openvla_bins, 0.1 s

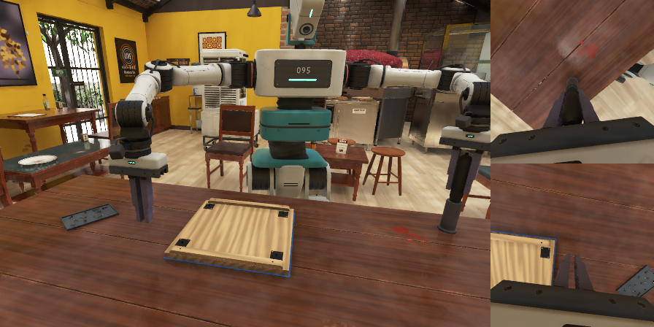R -256 135 686, -1 95 31, -98 -8 21, 11. L 613 67 772, 0 95 30, -66 -23 71, 30. Base. Camera 440, 1 -95 -31

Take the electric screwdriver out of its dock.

128 128 128 128 128 128 23 128 128 128 128 128 128 2 128 128 128
